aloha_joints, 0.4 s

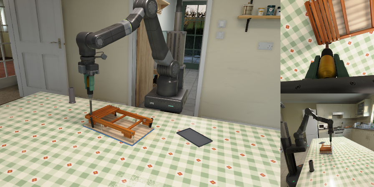R joints 22 43 65 0 72 2, 575 -278 219, -1 0 -100, 41 91 0, 29. Torso joints 432. Base. Camera 1383 274 504, -90 -32 -31, -34 94 3
[0.383, 0.744, 1.143, -0.003, 1.258, 0.038, 0.27, 0.432, 0.000, 0.000, 0.000]

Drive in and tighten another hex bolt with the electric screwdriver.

[0.383, 0.749, 1.147, -0.002, 1.247, 0.038, 0.18, 0.432, 0.000, 0.000, 0.000]
